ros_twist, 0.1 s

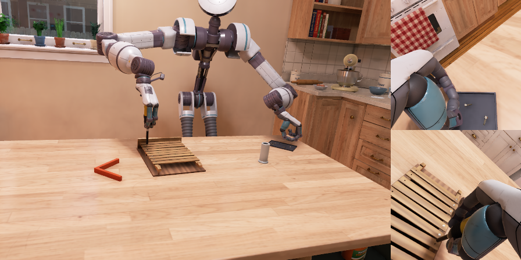R 721 -497 160, -12 -7 -99, 99 12 -13, 20, tips 22 39 153, 33 78 154, 9 80 154. L 670 300 31, 17 -6 -98, -33 -94 0, 0, tips 24 -50 133, 28 -65 135, 9 -55 88. Base. Camera 2050 -702 539, -91 30 -29, 29 96 8

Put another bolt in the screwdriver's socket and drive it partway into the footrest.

right_twist: {linear: {x: -0.013, y: -0.009, z: -0.007}, angular: {x: 0.00, y: -0.01, z: 0.10}}
right_gripper: {position: 0.005}
right_thumb: {thumb_x: 0.000, thumb_y: 0.000, thumb_z: 0.000}
right_index: {index_x: 0.000, index_y: 0.000, index_z: 0.000}
right_middle: {middle_x: 0.000, middle_y: 0.000, middle_z: 0.000}
left_twist: {linear: {x: 0.000, y: 0.000, z: 0.000}, angular: {x: 0.00, y: 0.00, z: 0.00}}
left_gripper: {position: 0.000}
left_thumb: {thumb_x: 0.000, thumb_y: 0.000, thumb_z: 0.000}
left_index: {index_x: 0.000, index_y: 0.000, index_z: 0.000}
left_middle: {middle_x: 0.000, middle_y: 0.000, middle_z: 0.000}
cmd_vel: {linear: {x: 0.000, y: 0.000}, angular: {z: 0.00}}
